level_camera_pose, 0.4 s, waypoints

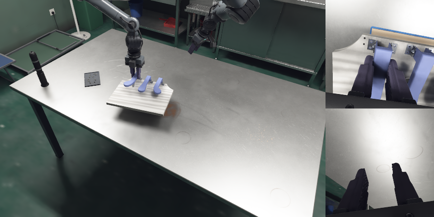R 182 679 1242, -32 91 28, -66 0 -75, 40. L -145 770 1109, 0 100 0, 96 0 -29, 23. Base. Camera 900, 1 68 74, 100 -1 0
R546670561468591528434500425040 L464693527500600500596500471023 B500500500

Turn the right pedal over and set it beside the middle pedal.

R545670561 L464695527500600500596500471000
